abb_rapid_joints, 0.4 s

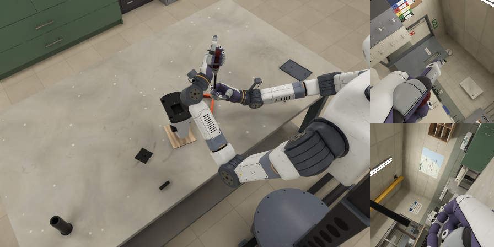R joints 39 13 -72 69 36 33 105, 561 144 200, -11 93 34, 99 9 8, 0, tips 18 41 106, 19 53 107, 7 44 67, -10 41 60, -21 40 55. L joints 27 13 0 101 103 -66 35, 533 83 423, -35 -92 18, -93 32 -16, 0, tips 68 -94 79, 22 -39 77, 5 -36 73, -11 -32 68, -29 -43 73. Torso joints 719. Base. Camera -72 686 1165, 49 -30 -81, -59 -80 -6
T_ROB_R: MoveAbsJ [39.3,12.9,-72.0,68.9,36.4,32.9,104.6], vmax, fine, tool0;
T_ROB_R: g_MoveTo 0.0;
T_ROB_R: Set_thumb [17.5,41.3,105.6];
T_ROB_R: Set_index [19.1,52.7,107.1];
T_ROB_R: Set_middle [6.7,43.7,67.5];
T_ROB_R: Set_ring [-9.7,41.2,60.1];
T_ROB_R: Set_little [-21.5,40.5,54.6];
T_ROB_L: MoveAbsJ [27.5,12.6,0.5,101.0,103.0,-66.2,35.1], vmax, fine, tool0;
T_ROB_L: g_MoveTo 0.0;
T_ROB_L: Set_thumb [67.7,-94.2,78.8];
T_ROB_L: Set_index [21.6,-38.9,76.8];
T_ROB_L: Set_middle [5.0,-36.2,72.9];
T_ROB_L: Set_ring [-11.2,-32.4,67.7];
T_ROB_L: Set_little [-28.6,-43.4,73.3];
Set_torso [719.3];
Set_base [0.0,0.0,0.0];

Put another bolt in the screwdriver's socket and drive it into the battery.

T_ROB_R: MoveAbsJ [39.2,12.3,-72.6,66.9,36.0,34.4,105.0], vmax, fine, tool0;
T_ROB_R: Set_thumb [17.4,42.0,105.6];
T_ROB_R: Set_index [19.0,52.3,107.1];
T_ROB_R: Set_middle [6.6,43.7,67.7];
T_ROB_R: Set_ring [-9.8,41.1,60.0];
T_ROB_R: Set_little [-21.3,40.5,54.8];
T_ROB_L: MoveAbsJ [27.6,12.7,0.4,101.1,102.9,-66.2,35.2], vmax, fine, tool0;
T_ROB_L: Set_thumb [63.6,-95.9,79.6];
T_ROB_L: Set_index [21.6,-38.6,72.5];
T_ROB_L: Set_middle [5.1,-38.0,67.0];
T_ROB_L: Set_ring [-11.9,-34.0,63.5];
T_ROB_L: Set_little [-28.7,-43.8,72.1];
